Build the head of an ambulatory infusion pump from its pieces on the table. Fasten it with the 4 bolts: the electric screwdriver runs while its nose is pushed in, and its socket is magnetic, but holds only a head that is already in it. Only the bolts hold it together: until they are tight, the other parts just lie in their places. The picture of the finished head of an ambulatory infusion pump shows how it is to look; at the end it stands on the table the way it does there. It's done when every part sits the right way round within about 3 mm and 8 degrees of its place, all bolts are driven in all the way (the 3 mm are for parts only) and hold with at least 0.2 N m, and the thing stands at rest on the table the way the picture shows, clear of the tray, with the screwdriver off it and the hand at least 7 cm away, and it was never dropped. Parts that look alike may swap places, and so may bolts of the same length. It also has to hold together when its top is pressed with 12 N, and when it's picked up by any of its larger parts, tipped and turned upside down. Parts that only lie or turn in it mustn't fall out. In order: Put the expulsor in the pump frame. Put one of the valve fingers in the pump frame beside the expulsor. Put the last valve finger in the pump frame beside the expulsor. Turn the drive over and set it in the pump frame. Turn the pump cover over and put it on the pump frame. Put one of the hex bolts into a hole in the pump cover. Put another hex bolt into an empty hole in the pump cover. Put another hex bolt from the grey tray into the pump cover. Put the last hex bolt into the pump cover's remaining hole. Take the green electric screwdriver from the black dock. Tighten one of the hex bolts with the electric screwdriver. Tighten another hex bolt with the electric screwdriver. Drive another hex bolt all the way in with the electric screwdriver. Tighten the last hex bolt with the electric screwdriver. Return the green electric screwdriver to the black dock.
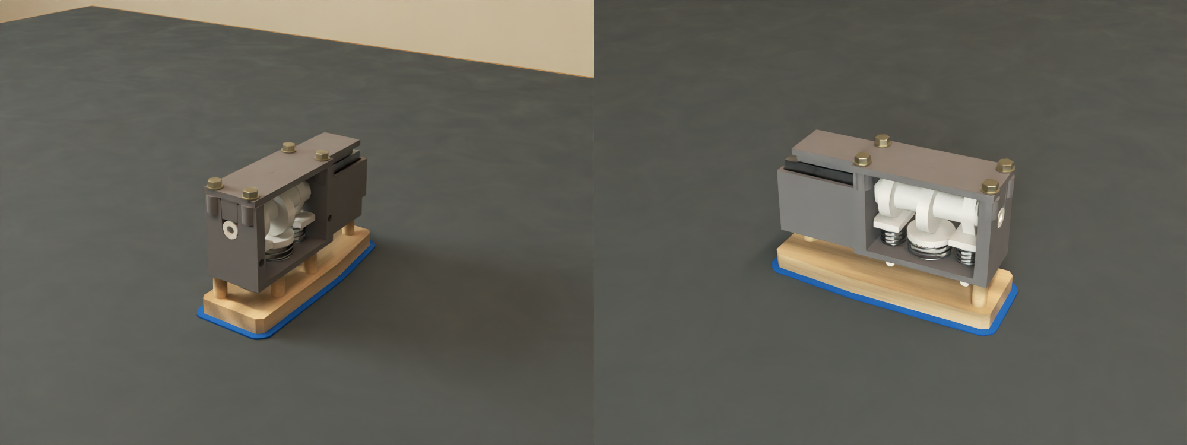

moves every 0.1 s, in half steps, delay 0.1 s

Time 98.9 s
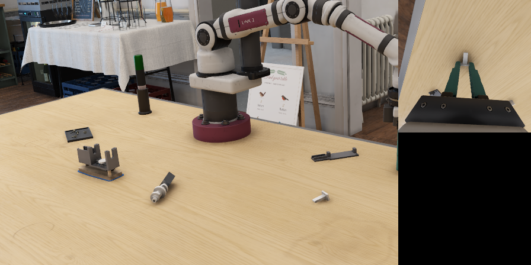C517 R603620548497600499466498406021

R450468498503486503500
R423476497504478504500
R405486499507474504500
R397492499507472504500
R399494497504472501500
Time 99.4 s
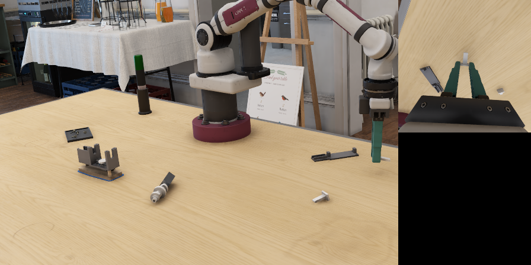C517 R583615547496600502485501401021

R402498496503470500500
R399506497501470499500
R395506498499472499500
R398498501497472500500
R407498503496474502500
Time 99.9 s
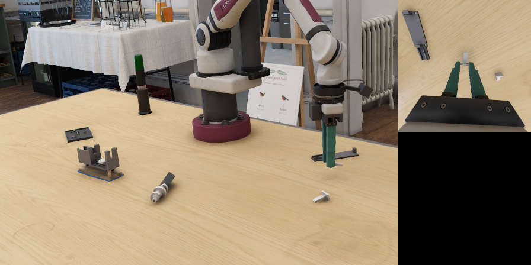C517 R556615546498600501511501401021

R421508506496480502500
R444520505497486503500
R472528501
R492526500
R501520501
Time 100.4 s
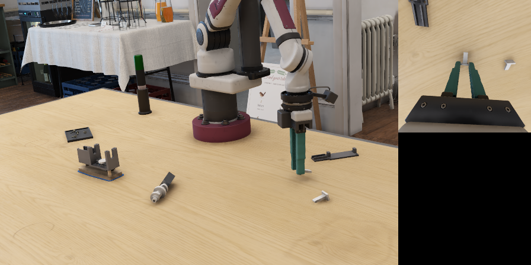C517 R544620546497600498521499402021

R501512501
hold
hold
hold
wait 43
R500502503503498494500
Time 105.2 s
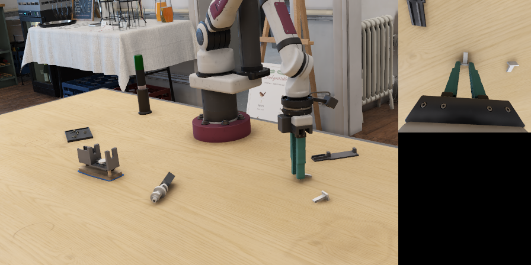C517 R544621546497600498521499402021

R500504503505498488500
R499504501504500490500
R500502500503500494515
R500500500501500499510
R500500500500500500500
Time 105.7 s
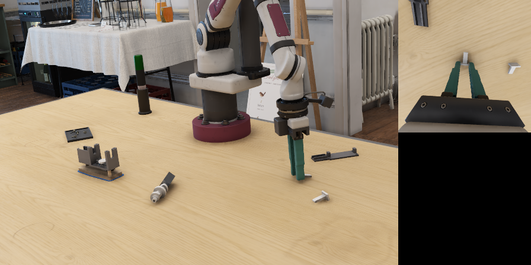C517 R544622547503600501522500403025

hold
hold
hold
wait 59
R504500501499500507500
R510500501496500516500
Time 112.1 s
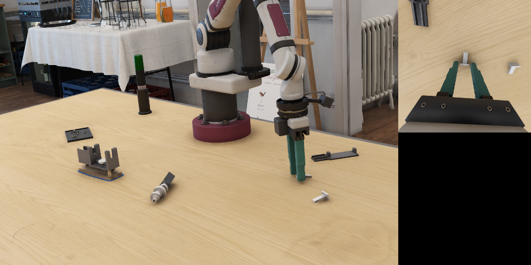C517 R545622547501600501522500403031

R514502502495500523500
R514502502494500524500
R514504502494500524500
R513504501494500519500
R507502501496500510500
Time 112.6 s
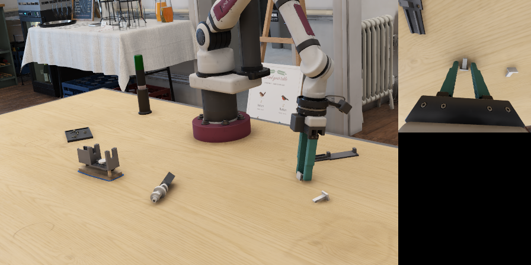C517 R548623547481598495522499402031

hold
hold
hold
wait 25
R500500500500500500470
hold
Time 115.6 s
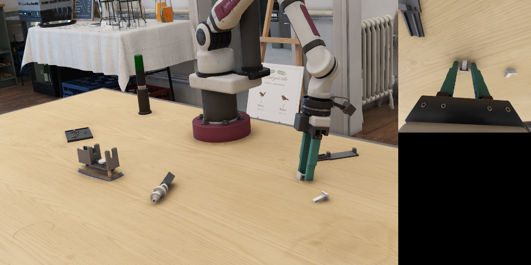C517 R549623547480598495522499403031

hold
hold
hold
hold
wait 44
R499490499
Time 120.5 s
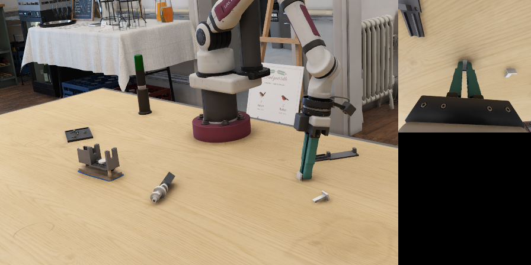C517 R549623547480598495522499403009

R497472497
R488466492507502490500
R477472481516506471500
R468480473518510457500
R465486467516512447500
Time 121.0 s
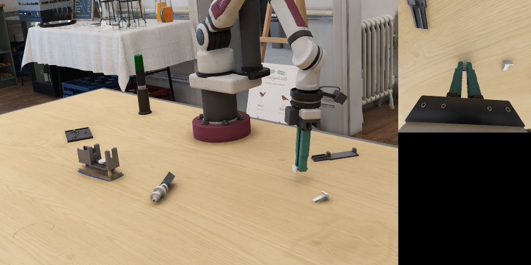C517 R544616544498600504519504402009

R466488466512514443500
R469486469511514442500
R472488468509514440500
R470492464506514440500
R469496463502516442500
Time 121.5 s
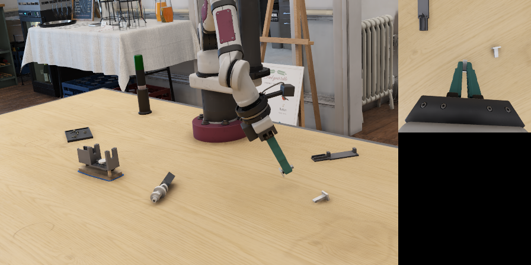C517 R536613535550586512509508401009

R469498469501514441500
R468496479498514441500
R470492486495512441500
R470494491491512445500
R471502493488512451500
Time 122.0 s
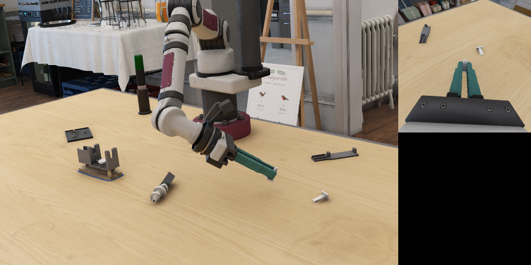C517 R528612529588548502500504400009

R477516495490510464500
R489530498495506482500
R496532499498504493500
R499524499
R500514500
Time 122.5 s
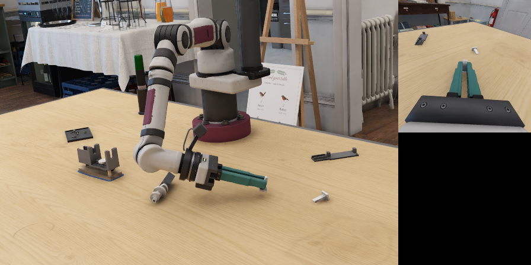C517 R525618528595531496495500400009

hold
hold
hold
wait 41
R500504500
R499508499
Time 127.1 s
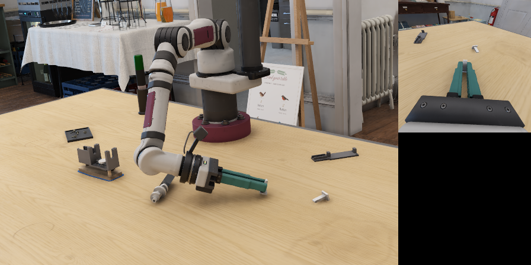C517 R525619528595532495495500400009

R499508499
R500504500500500500514
R500502500500500500510
hold
hold
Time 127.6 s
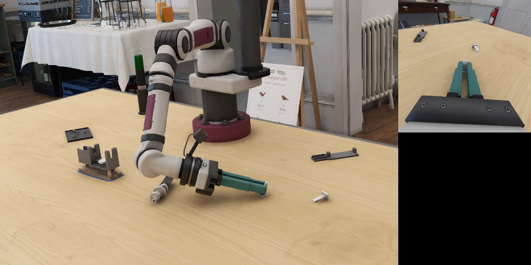C517 R525620528595532496495500400019

hold
hold
hold
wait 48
R500500500500500508500
R500498500502500518500
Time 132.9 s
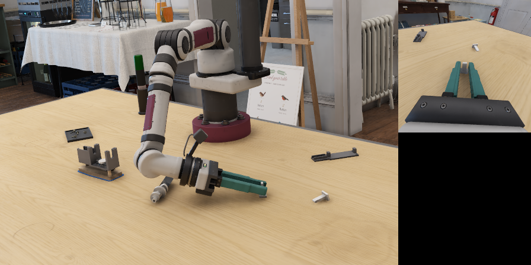C517 R525620528595532496495500400019

R499498501503500532500
R497498500502498545500
R496498499503498555500
R497500500505500559500
R499500501505500562500
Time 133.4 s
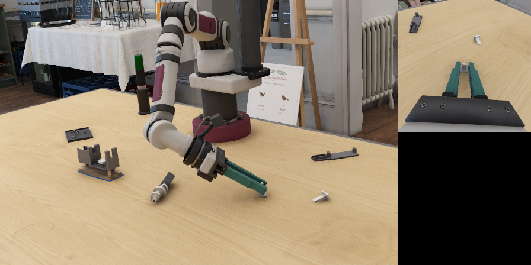C517 R524620528576565497496500400019

R499500501504498564500
R499498501504498564500
R500498500505500562500
R500500500505500562500
R501500499502500562500
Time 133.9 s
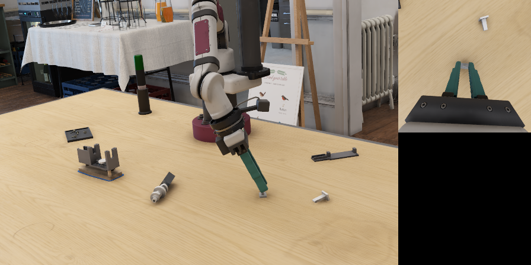C517 R524619528529596499496500400019

R501502499502500562500
R500504500505500562500
R499506501504500564500
R497506500504500564500
R497506500504502561500
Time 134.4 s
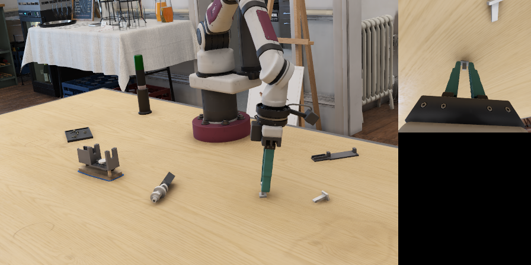C517 R524619528474597501497500400019

R497506503503502558500
R497506503502500548500
R496506502501500534500
R497504503501500520500
R499502501
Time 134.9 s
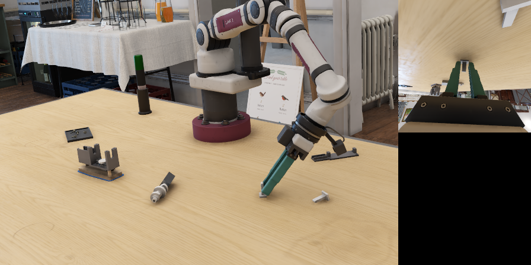C517 R524620528437578502496500400019

hold
hold
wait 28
R500500500500500500481
hold
hold
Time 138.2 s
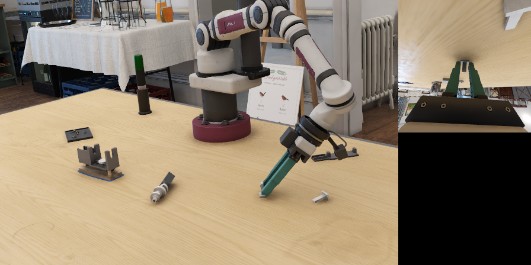C517 R523621528436577502497500400017

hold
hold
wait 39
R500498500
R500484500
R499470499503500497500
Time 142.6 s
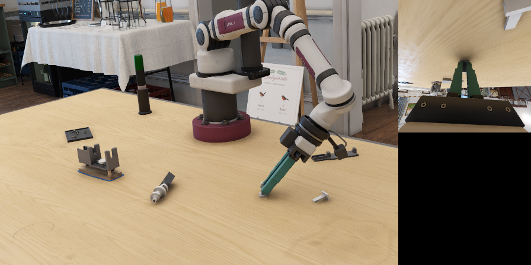C517 R523619528436577502497499400009

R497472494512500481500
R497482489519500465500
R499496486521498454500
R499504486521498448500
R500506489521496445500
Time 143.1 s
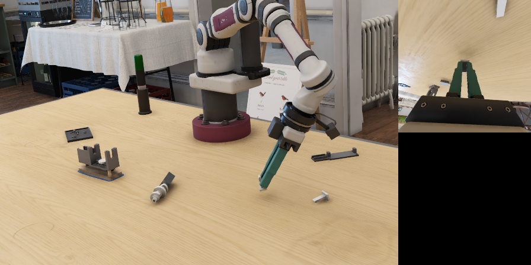C517 R523616525462591515500516401009

R501504493518496443500
R501502499513496441500
R503498500511498442500
R504498501509498443500
R504500501505498442500
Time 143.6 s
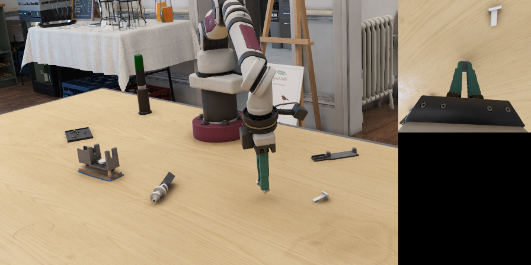C517 R523616525511596527515525404009

R503500500501500441500
R501500501501502441500
R502498504498504441500
R500496508497504442500
R502490513495506444500
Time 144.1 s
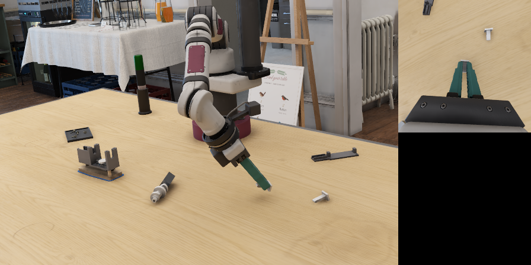C517 R524616526559577526524514404009

R502488515495508444500
R498496511494510448500
R496508507493508458500
R496520504496506475500
R497528503
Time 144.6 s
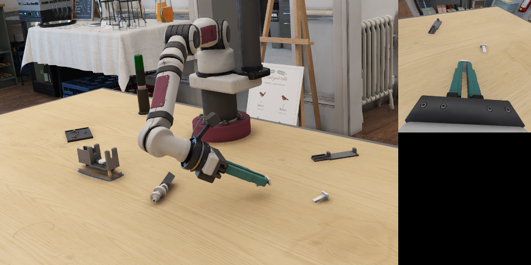C517 R524617528586548519521501402009

R500524500
R501516499500500500500
R501510499
hold
hold
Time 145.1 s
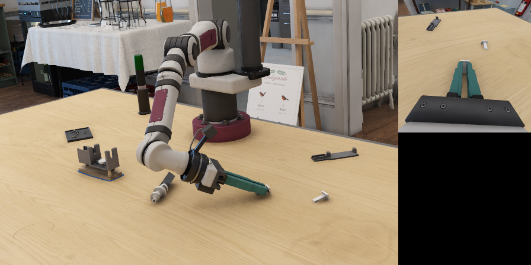C517 R524621528586547518520501402009

hold
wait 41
R499504501499500499500
R499508501498500496500
R499508501
R500504500499500499522
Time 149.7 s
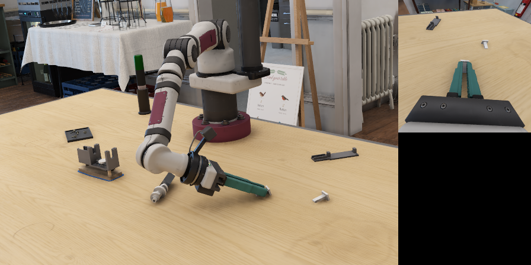C517 R524622528587545518521500402009

R500500500
hold
hold
hold
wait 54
R500500500500500503500
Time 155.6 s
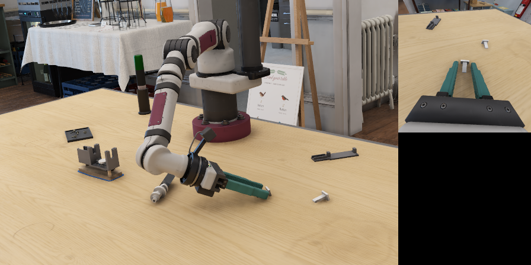C517 R524622528587546518520499402031

R499500499499500510500
R499500499497500521500
R500498500493500534500
R500496500492500544500
R500496500491500554500
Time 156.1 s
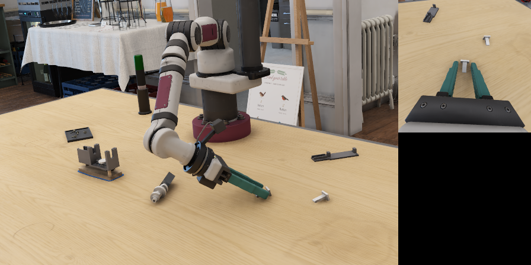C517 R523622528574565515520499402031

R500496500489500558500
R500496500489500558500
R501496501489500558500
R503498500491500560500
R503498500491500560500
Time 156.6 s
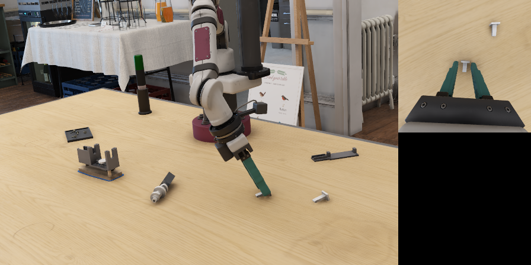C517 R524621528531595506520499402031

R503498500489500558500
R504500501489500558500
R503502500489500558500
R503504500488500560500
R501504501488500560500
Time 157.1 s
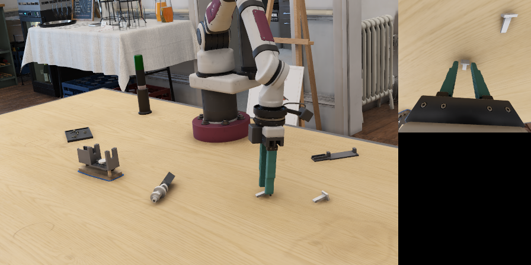C517 R525621529474596493521499402031

R501504501489502558500
R500502500489502556500
R499502499489500550500
R499502499491500539500
R497504500495500526500
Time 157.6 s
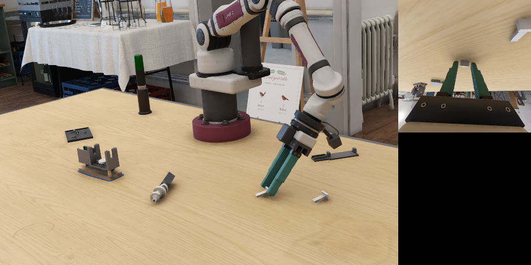C517 R525621528438577486521499402031

R497502500498500514500
hold
hold
hold
hold
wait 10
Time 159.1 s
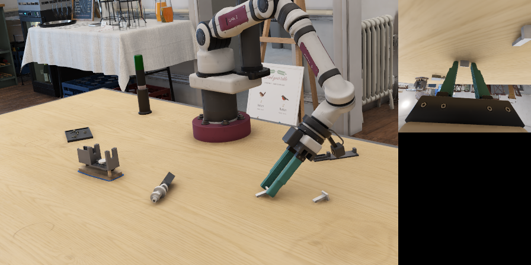C517 R525621528433573485521499402031

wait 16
R501502501
R501504501
hold
hold
R500500500500500500469
hold
